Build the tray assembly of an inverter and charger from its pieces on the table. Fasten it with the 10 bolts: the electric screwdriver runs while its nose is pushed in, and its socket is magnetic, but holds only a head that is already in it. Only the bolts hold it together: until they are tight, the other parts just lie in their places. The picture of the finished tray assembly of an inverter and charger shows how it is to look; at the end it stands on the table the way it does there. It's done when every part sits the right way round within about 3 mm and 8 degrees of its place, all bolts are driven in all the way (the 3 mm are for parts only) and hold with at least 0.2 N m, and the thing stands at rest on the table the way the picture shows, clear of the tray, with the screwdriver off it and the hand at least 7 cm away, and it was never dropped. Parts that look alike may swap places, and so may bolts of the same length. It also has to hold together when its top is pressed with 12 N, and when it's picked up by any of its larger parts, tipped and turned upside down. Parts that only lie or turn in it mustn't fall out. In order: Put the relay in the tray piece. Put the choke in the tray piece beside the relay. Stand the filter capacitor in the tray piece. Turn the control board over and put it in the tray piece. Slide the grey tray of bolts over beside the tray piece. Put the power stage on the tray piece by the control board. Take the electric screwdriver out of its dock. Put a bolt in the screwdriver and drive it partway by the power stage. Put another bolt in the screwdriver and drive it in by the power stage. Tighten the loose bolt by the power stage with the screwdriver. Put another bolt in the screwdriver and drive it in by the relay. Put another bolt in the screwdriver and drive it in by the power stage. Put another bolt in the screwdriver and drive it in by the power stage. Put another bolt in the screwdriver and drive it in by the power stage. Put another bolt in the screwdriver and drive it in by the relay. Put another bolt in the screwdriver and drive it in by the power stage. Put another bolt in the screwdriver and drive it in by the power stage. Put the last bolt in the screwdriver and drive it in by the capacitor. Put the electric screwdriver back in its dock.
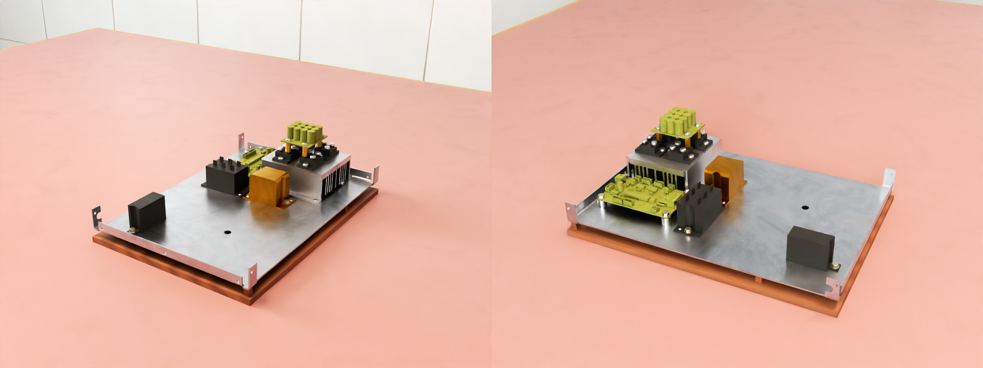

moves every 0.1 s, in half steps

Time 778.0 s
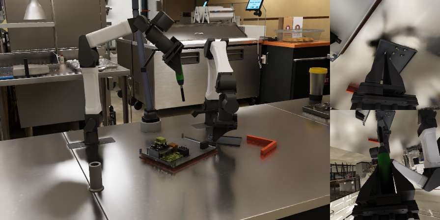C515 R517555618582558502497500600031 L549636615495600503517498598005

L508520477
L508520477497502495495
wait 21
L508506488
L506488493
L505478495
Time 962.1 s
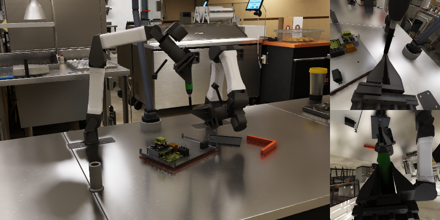C515 R528567627577564503498498600031 L526602620403518486485500599001

R521484499500500494500 L501502498509496506500
L500502500
R519484499
hold
hold
hold
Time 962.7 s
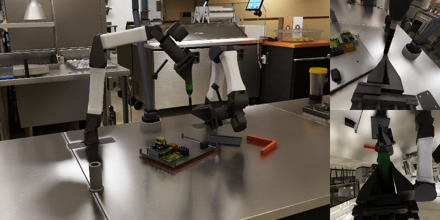C515 R528567627577564503497498600031 L526603620403518486485498599000

hold
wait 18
L501496498504496507514
L501496498504496507510
hold
hold
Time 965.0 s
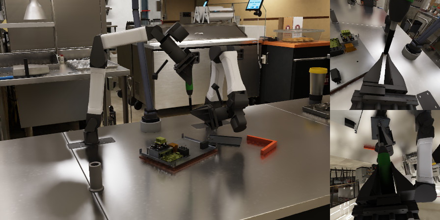C515 R528568627576564503497498600031 L526603620403518486485498599010

R516478500 L500496500505498505500
R508470500501500490500 L501502502504502501500
R500462500 L504512507504506495500
R500460494 L508526517506514487500
R504462485 L509542527508522477500
R516460463499504487500 L508558538509532459500
R530456436501510482500 L506570545505540443503
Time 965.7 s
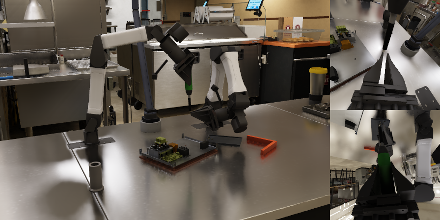C515 R527568627576565503497498600031 L526606622403524491490497599010

R541476401498520483500 L510580548506544425500
R548506378499524489500 L520586543501546411496
R549524366498526491500 L534586528497542398500
R547532359498528493500 L553586510496534391494
R536530354496528491500 L572582493491522388500
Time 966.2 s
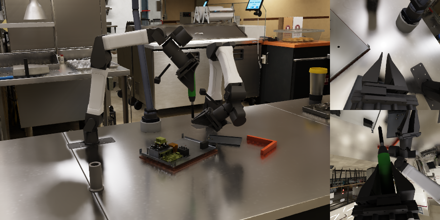C515 R530572605574566490515498599031 L527618630423562515514494599013

R525528354496526491500 L589572479488510385500
R515530353496526491500 L600554461479500387500
R511534354498526493500 L604536445471492393500
R508536363498524493500 L597524441468488404500
R503534376498524491500 L585520446468486419495
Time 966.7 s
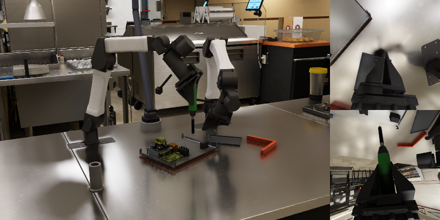C515 R528580578568568475536499593031 L540627628470595510516495599004

R498514400493522486500 L568520456474486437500
R495490426491520479500 L551524466479488455500
R502482461 L536534483491490471500
R511480489 L523544500501492482500
R515472504491504479500 L514540504505494489500
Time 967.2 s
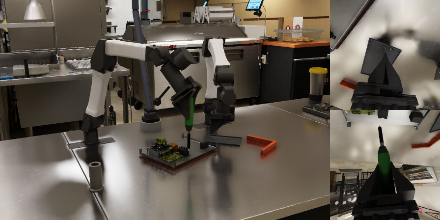C515 R524589566563571468545500589031 L547630624494600500511501599000

R517462507 L509534505
R519450505
R518444501
hold
R516440494 L504514501
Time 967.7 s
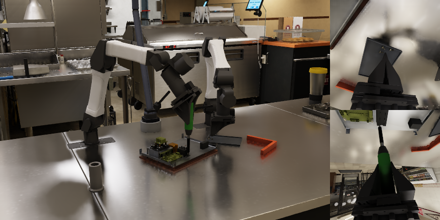C515 R524593568563571469545499589031 L548633624495600501510499599000

R516440494
hold
hold
hold
hold
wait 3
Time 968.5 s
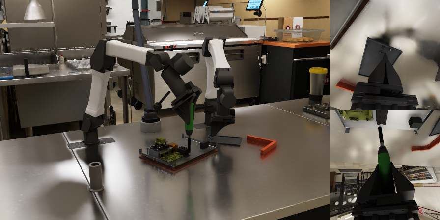C515 R524593568564570468545499589031 L548633624495600501510499599000

hold
hold
hold
hold
hold
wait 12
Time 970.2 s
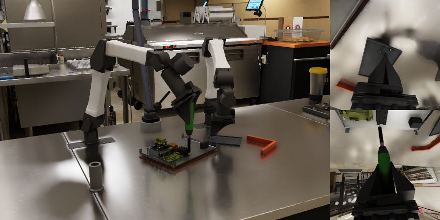C515 R524593568564570468545499589031 L548633624495600501510499599000

hold
hold
hold
hold
hold
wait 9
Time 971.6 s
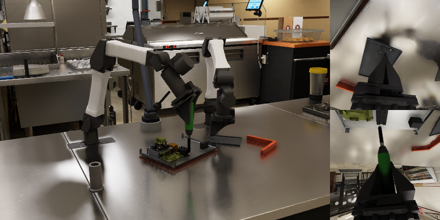C515 R524593568564570468545499589031 L548633624495600501510499599000

hold
hold
hold
hold
hold
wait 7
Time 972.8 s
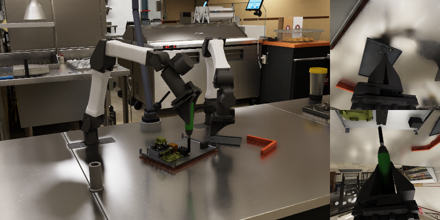C515 R524593568564570468545499589031 L548633624495600501510499599000

hold
hold
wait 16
R511442497 L504514499
R511442499 L505514495
R510444501 L506516491
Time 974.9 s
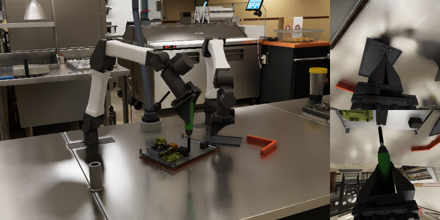C515 R524593568564570468545499589031 L548633624495600502510499599000

R510446503 L507516489
R509446505 L508514488
R510446503
L510508486
R513442497
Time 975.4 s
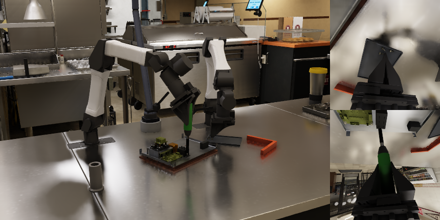C515 R523594570563571468545499589031 L548634624495600503510497599000

hold
L508506488
hold
hold
hold
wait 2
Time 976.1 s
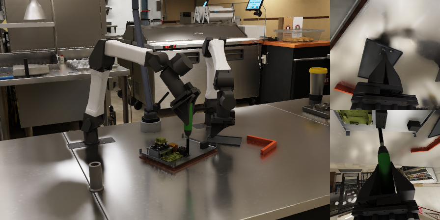C515 R523594570564570468545499589031 L548634624495600503510498599000

hold
hold
hold
hold
hold
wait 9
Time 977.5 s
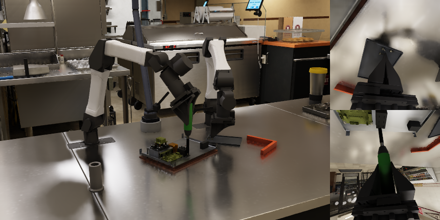C515 R523594570564570468545499589031 L548634624495600503510498599000

hold
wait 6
L509504484497498495500
R516442496 L508500479495498495500
R515444498 L507500475
R513446497 L506500469
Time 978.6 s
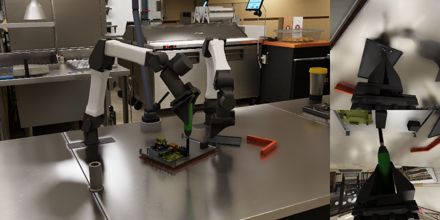C515 R523594570564570468545499589031 L548634624495600503510497599000

R513448499 L506500464
L505500466497498495500
R514446495 L502498476501498496500
R516444494 L501494488505498495500
R516446494 L503484497504500495500
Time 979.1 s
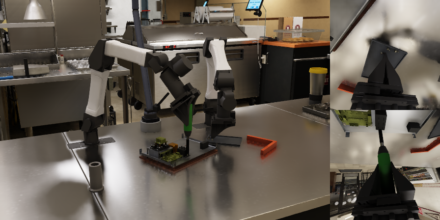C515 R523595570564570468545499589031 L548634621495600503510498599000

R516448494 L508472502501500496514
R514450493 L513462506501502496507
R514450493 L520452503499504496509
R514450493 L527442493495504495500
R514448493 L533440486491502494510
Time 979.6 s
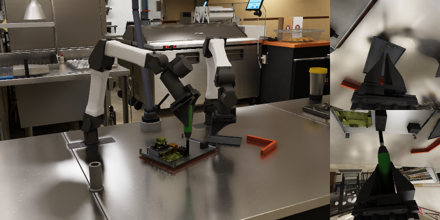C515 R523596570564570468545499589031 L549629620495600503510497599010

L532450488
R514446493491502481500 L524462494495502495500
R512458495494502484500 L518474501
R509470496495500488500
R507474496496500491500
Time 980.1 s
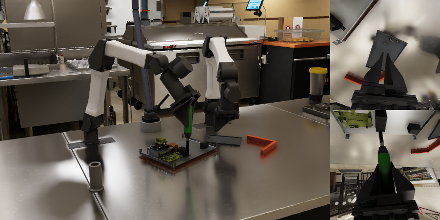C515 R523597570564570469545499589031 L551625619496600502510498600010

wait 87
R512470495494500490500
R517468490495500488500
R518474488496500491500
R501502496500500500500
R486532507506500510500
R471562515511500522500
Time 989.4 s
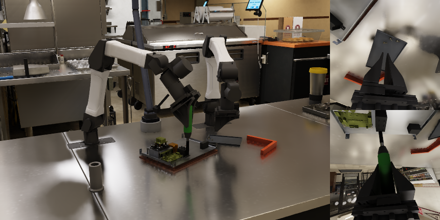C515 R523597570564571469545499589031 L552625619496600502510498599010

R457588520514500533500
R446604525516500540500
R437612526519500545500
R435612524
hold
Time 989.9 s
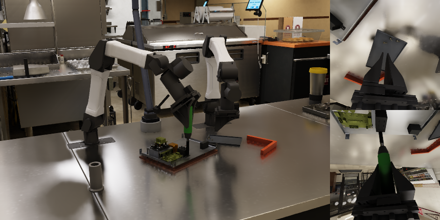C515 R523598570563571470545498589031 L552625619496600502510498600010

R437608524
hold
hold
hold
R439606525
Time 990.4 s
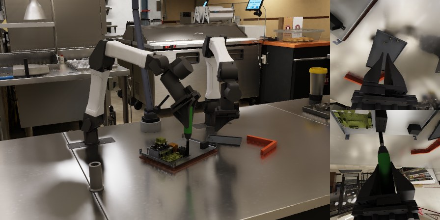C515 R523599570563572470545498589031 L552625619496600502510498600010

hold
hold
R440604523
hold
R442604524
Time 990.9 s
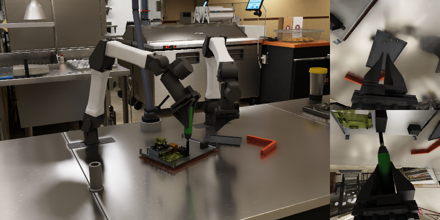C515 R523599570563572470545498589031 L552625619496600502510498600010

hold
R442602524
hold
R442600522
hold
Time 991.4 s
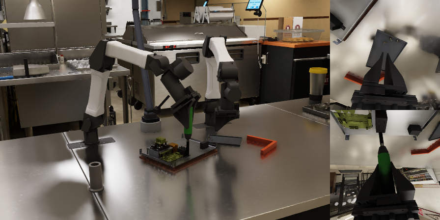C515 R523599570563572470545498589031 L552625619496600502510498600010

hold
hold
R444598522
hold
hold
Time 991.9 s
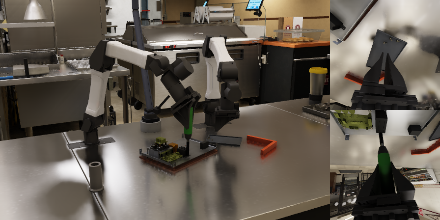C515 R523599570563572470545498589031 L552625619496600502510499600010

hold
hold
hold
hold
R445594520
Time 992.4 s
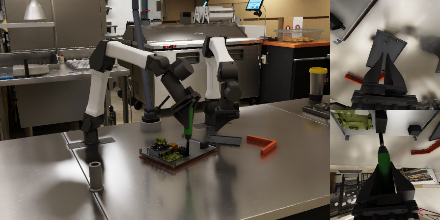C515 R523600570563572470545498589031 L552625619496600502510499600010

R445594520516500540500
hold
R447594521
hold
hold
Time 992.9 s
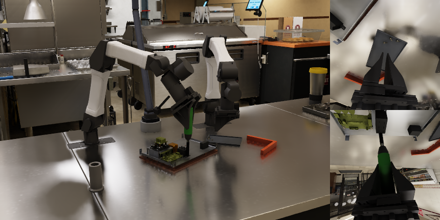C515 R523600570563572470545498589031 L552625619496600502510499600010

hold
hold
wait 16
R452580518513502535500
R468538510508500517500
R485494502500500500500
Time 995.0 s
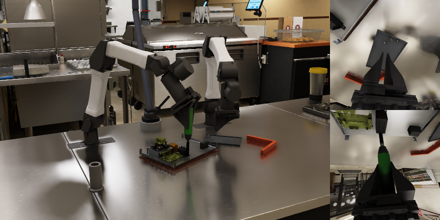C515 R523599570563572470544499590031 L552625619496600502510499600010

R501452496493500486500
R515420492488500474500
R519406491488500468500
R519396493487500465500
R511400497
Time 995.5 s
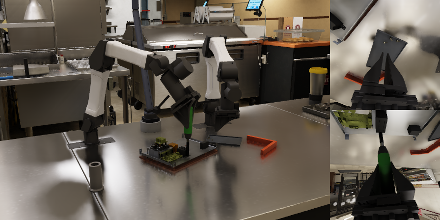C515 R523597570564571469544500590031 L552625619496600502510499600010

R504414501491498473500
R499444502496496484500
R502474507501494496500
R507478519502490501500
R511450536501486498500
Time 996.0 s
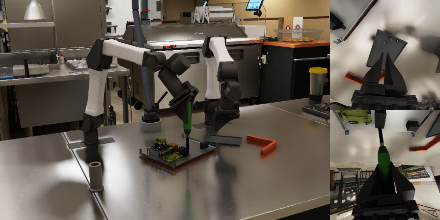C515 R522593571566568469544499590031 L552625619496600502510499600010

R510400561497478489500
R507362587495472482500 L506488500497508497500
R506346616494464478500 L502494501497528497500
R497338632492460475500 L494498500496552499500
R489330634493458471500 L486498498493584502500
